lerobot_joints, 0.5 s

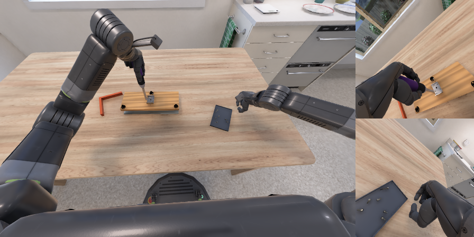R joints 71 75 -83 117 44 -57 62, 469 -345 56, 0 1 -100, 99 -11 0, 1, tips 18 35 107, 18 59 107, 6 43 74, -10 40 66, -22 39 59. L joints 69 23 -43 103 36 -109 46, 545 126 222, -2 4 -100, -100 -3 2, 22, tips 15 -24 124, 24 -59 125, 6 -62 125, -11 -43 57, -22 -42 51. Torso joints 243. Base. Head -3 53. Camera 108 -6 557, 53 -3 -85, -6 -100 0
{"right_j1.pos": 70.6, "right_j2.pos": 74.8, "right_j3.pos": -82.9, "right_j4.pos": 116.6, "right_j5.pos": 43.8, "right_j6.pos": -56.7, "right_j7.pos": 62.4, "right_grip.pos": 1, "right_thumb_x.pos": 17.7, "right_thumb_y.pos": 34.9, "right_thumb_z.pos": 106.7, "right_index_x.pos": 18.2, "right_index_y.pos": 59.1, "right_index_z.pos": 107.5, "right_middle_x.pos": 6.2, "right_middle_y.pos": 43.1, "right_middle_z.pos": 74.1, "right_ring_x.pos": -10.0, "right_ring_y.pos": 40.5, "right_ring_z.pos": 65.6, "right_little_x.pos": -21.6, "right_little_y.pos": 38.7, "right_little_z.pos": 59.3, "left_j1.pos": 69.3, "left_j2.pos": 23.3, "left_j3.pos": -43.3, "left_j4.pos": 103.2, "left_j5.pos": 35.5, "left_j6.pos": -108.7, "left_j7.pos": 46.4, "left_grip.pos": 23, "left_thumb_x.pos": 14.8, "left_thumb_y.pos": -23.8, "left_thumb_z.pos": 123.9, "left_index_x.pos": 24.3, "left_index_y.pos": -59.0, "left_index_z.pos": 125.4, "left_middle_x.pos": 6.5, "left_middle_y.pos": -62.4, "left_middle_z.pos": 125.3, "left_ring_x.pos": -10.5, "left_ring_y.pos": -43.1, "left_ring_z.pos": 56.6, "left_little_x.pos": -22.1, "left_little_y.pos": -41.8, "left_little_z.pos": 51.0, "t1.pos": 242.7, "forward.pos": 0.0, "left.pos": 0.0, "turn_left.pos": 0.0, "pan.pos": -3.4, "tilt.pos": 52.8}

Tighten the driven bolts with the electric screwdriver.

{"right_j1.pos": 70.6, "right_j2.pos": 74.8, "right_j3.pos": -82.9, "right_j4.pos": 116.6, "right_j5.pos": 43.8, "right_j6.pos": -56.7, "right_j7.pos": 62.4, "right_grip.pos": 1, "right_thumb_x.pos": 17.7, "right_thumb_y.pos": 35.0, "right_thumb_z.pos": 106.7, "right_index_x.pos": 18.2, "right_index_y.pos": 58.7, "right_index_z.pos": 108.1, "right_middle_x.pos": 6.1, "right_middle_y.pos": 43.0, "right_middle_z.pos": 74.2, "right_ring_x.pos": -10.0, "right_ring_y.pos": 40.6, "right_ring_z.pos": 65.4, "right_little_x.pos": -21.5, "right_little_y.pos": 38.6, "right_little_z.pos": 59.3, "left_j1.pos": 69.4, "left_j2.pos": 23.3, "left_j3.pos": -43.3, "left_j4.pos": 103.2, "left_j5.pos": 35.6, "left_j6.pos": -108.8, "left_j7.pos": 46.4, "left_grip.pos": 7, "left_thumb_x.pos": 15.9, "left_thumb_y.pos": -49.8, "left_thumb_z.pos": 114.9, "left_index_x.pos": 22.8, "left_index_y.pos": -52.0, "left_index_z.pos": 123.2, "left_middle_x.pos": 4.9, "left_middle_y.pos": -50.2, "left_middle_z.pos": 120.2, "left_ring_x.pos": -10.4, "left_ring_y.pos": -43.2, "left_ring_z.pos": 56.0, "left_little_x.pos": -21.6, "left_little_y.pos": -41.7, "left_little_z.pos": 51.1, "t1.pos": 242.8, "forward.pos": 0.0, "left.pos": 0.0, "turn_left.pos": 0.0, "pan.pos": -3.4, "tilt.pos": 52.9}
